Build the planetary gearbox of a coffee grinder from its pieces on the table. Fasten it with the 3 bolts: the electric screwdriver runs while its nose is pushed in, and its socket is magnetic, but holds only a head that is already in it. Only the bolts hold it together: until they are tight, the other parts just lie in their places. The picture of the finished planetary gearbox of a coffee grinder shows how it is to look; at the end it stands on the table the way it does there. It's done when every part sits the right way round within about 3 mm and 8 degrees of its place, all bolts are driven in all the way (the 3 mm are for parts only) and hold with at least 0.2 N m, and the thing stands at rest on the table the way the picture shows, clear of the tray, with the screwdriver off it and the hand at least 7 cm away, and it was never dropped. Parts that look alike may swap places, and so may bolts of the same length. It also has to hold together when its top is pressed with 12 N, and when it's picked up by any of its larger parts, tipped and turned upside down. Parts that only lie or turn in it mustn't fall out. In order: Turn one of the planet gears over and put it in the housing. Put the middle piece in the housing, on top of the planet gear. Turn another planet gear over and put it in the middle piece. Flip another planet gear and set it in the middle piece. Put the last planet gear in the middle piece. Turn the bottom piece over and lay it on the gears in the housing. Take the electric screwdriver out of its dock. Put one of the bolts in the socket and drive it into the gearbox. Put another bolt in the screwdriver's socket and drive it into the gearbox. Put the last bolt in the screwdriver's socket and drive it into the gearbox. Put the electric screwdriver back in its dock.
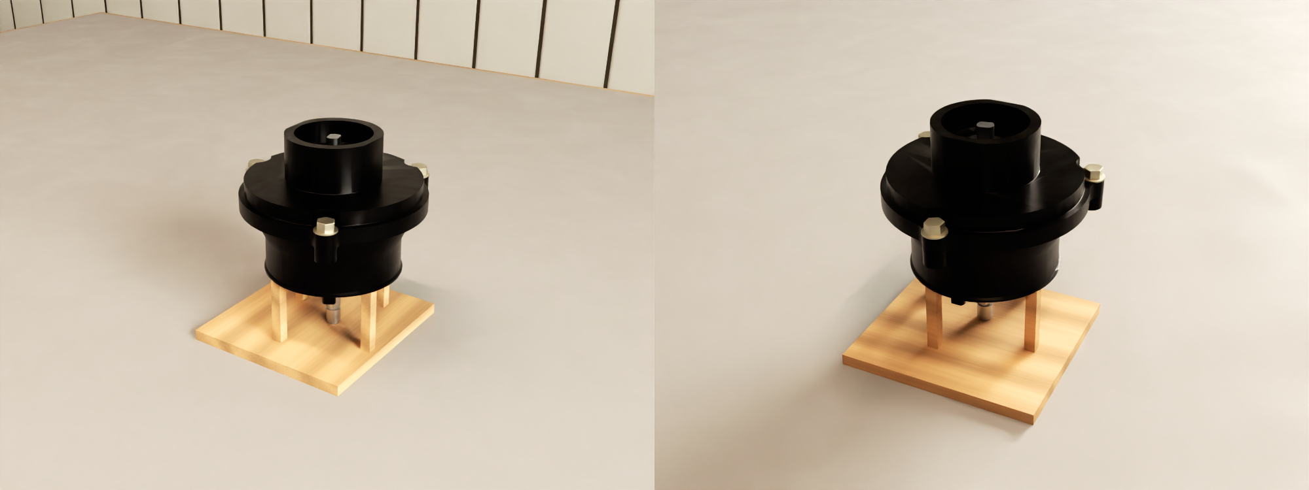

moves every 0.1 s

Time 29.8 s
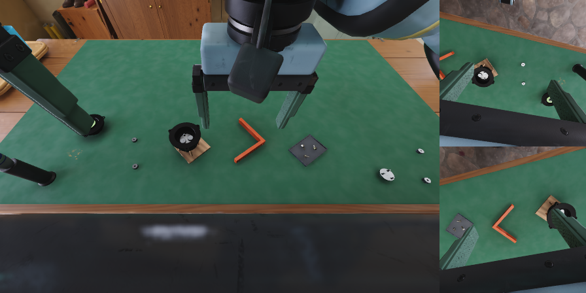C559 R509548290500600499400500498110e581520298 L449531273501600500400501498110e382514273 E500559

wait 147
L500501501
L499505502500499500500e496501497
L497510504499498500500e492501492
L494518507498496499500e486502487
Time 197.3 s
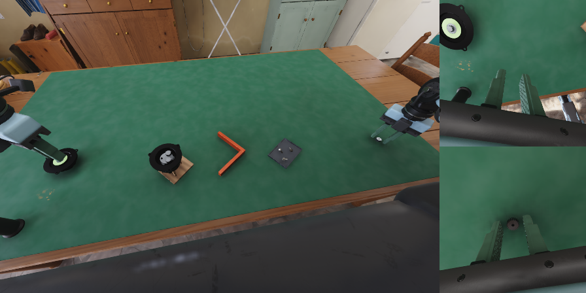C555 R656620345499600500565501424031e636546273 L398581298500600500596500474022e362533229 E490555

hold
hold
L500500500
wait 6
R500500500500500501495
hold
R500500500500500500495
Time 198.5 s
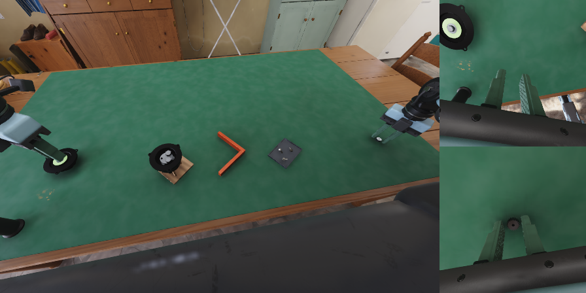C555 R656620345498600500565501424024e636546273 L398581298500600500596500474022e362533230 E490555

R500500500500500499495
R500500500500500500495
R500500500500500500495
R500500500500500500495
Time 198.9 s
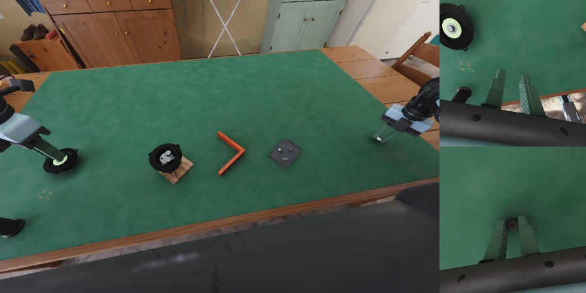C555 R656620345499600500565501424018e636546273 L398581298500600500596500474022e362533230 E490555

hold
hold
R500500500500500500495
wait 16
R500499500
R500496500
R500491500
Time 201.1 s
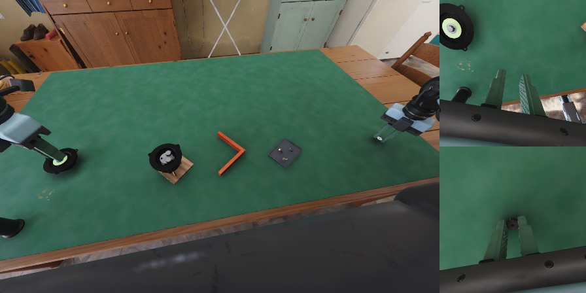C555 R656619345499600500565501424017e636546273 L398581298500600500596500474022e362533230 E490555

R497485500
R492482499
R483482497500501500500
R475484497
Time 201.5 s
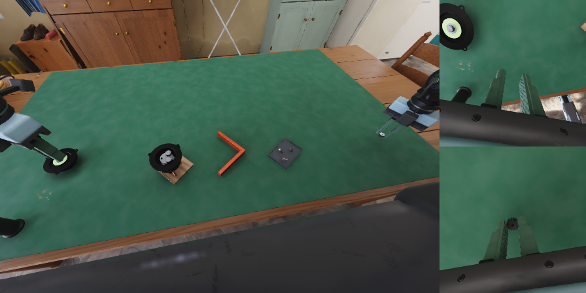C555 R651611345499600501565501424017e638543270 L398581298500600500596500474022e362533230 E490555

R465489495
R457494493500501501500
R454495492
R454495493499502500500e501495497
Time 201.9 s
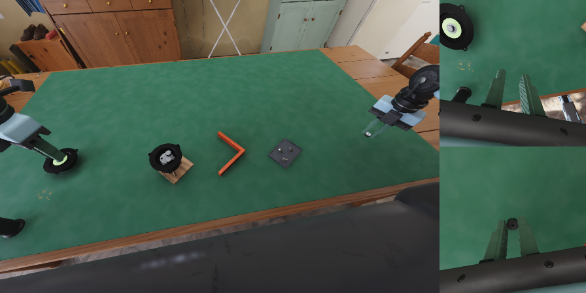C555 R632608341499600501564501423017e641542265 L398581298500600500596500474022e362533230 E490555

R453496493
R453497493500501501500
R453498492500501501500
R453495493
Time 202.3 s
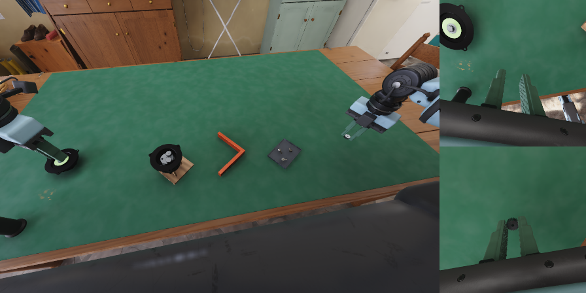C555 R612607338499600500562501422017e640542266 L398582298500600500596500474022e362534230 E490555

R452495494499501500500
R452495494499502500500e493499515
R452496494
R453496493500501501500 L500500500
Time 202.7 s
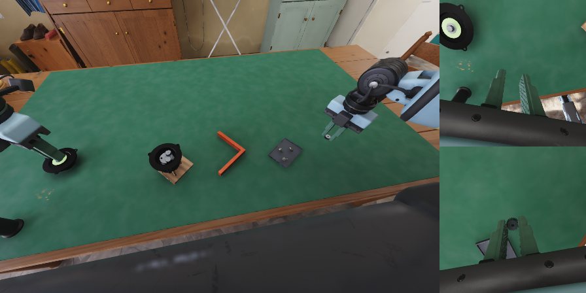C555 R591604334499600500561500420017e637540272 L398581298500600500596500474022e362533229 E490555

R452496493500501501500
R451496492500501500500
R451495492500501500500
R452496492500502500500
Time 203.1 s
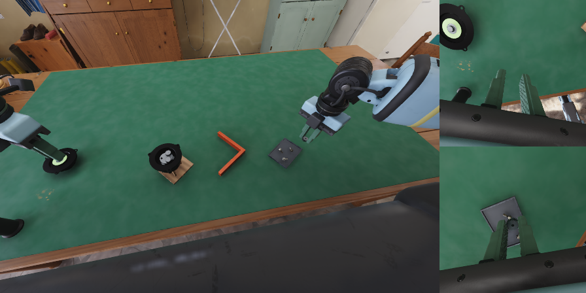C555 R569602330499600500559500419017e631542281 L398581298500600500596500474022e362533230 E490555

R453497492e478499524
R453497492500501501500
R453497493500501501500
R453498492499501500500
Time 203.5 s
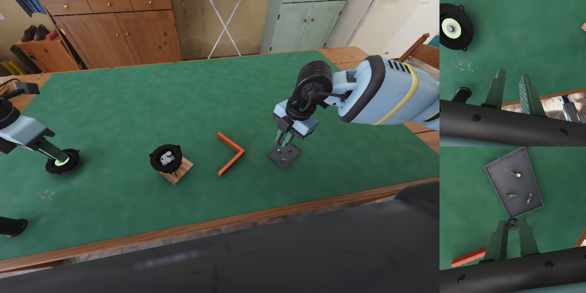C555 R549603327499600499557500418017e619544292 L398583299500600500596500474022e362534230 E490555

R453496493500501500500e468499526
R453496493
R453495493500501500500
R452494494500502501500
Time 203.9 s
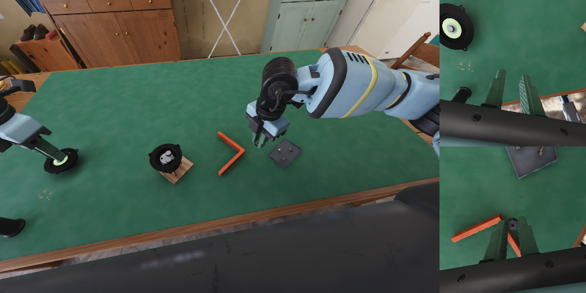C555 R528599323500600499556500417017e604543302 L398582298500600501596500474022e362533230 E490555

R452497494
R453498493500501500500
R454497491500501500500e458497514
R454495491
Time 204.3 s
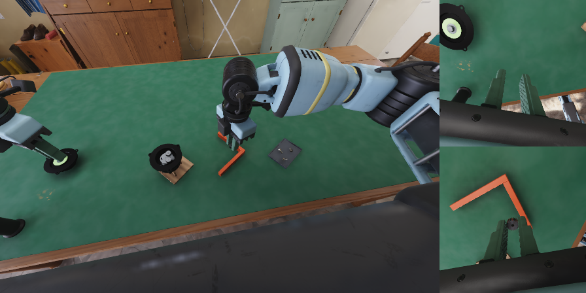C555 R507598319500600499554499416017e586543309 L398582298500600500596500474022e362533230 E490555

R453495492500501501500
R452495493500502501500
R452497492500502500500
R452497492
